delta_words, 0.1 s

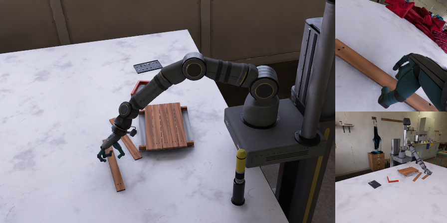R -286 1027 1079, 8 96 -25, -95 0 -31, 30, tips 13 10 91, 13 69 91, 6 37 62. Base. Camera 1802, -4 59 80, 100 6 0

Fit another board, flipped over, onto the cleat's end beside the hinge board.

R right 2 down 17 near 2 tipaway 0 close 1t500500500i500501500m500500500 B500500500
